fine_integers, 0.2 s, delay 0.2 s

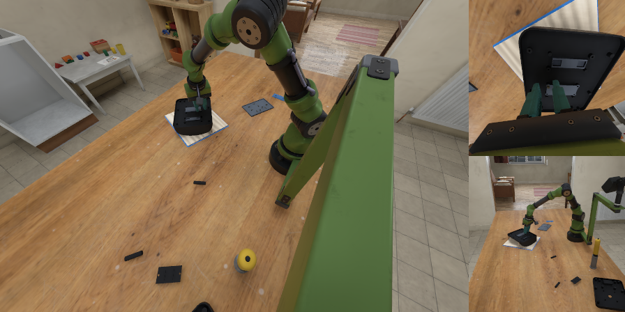R 445 -10 92, 19 -15 -97, 61 79 0, 25. Camera 16 436 537, 29 -51 -81, -87 -49 0
44523,-956,9181,9361,27514,-1103,2483

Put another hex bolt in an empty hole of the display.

41861,-3749,10061,9776,29132,-396,2483
